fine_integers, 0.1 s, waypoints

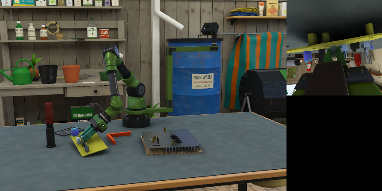R 356 -318 51, 10 -76 -64, 97 23 -11, 18. Camera 1863 -316 510, -97 19 -17, 19 98 -1
35618,-31750,5080,14451,19286,-7987,1839

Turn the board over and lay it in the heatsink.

35633,-31810,6940,14442,19293,-7915,15
